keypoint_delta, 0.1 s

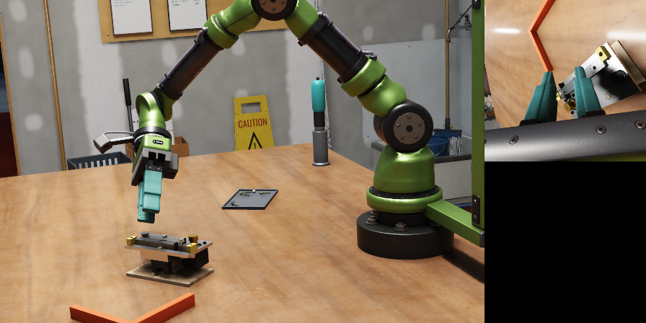R -180 343 1212, -2 69 -72, -37 67 65, 25. Camera 455, -1 22 98, 100 7 0

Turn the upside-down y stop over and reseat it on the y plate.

R476491493509523518532520529
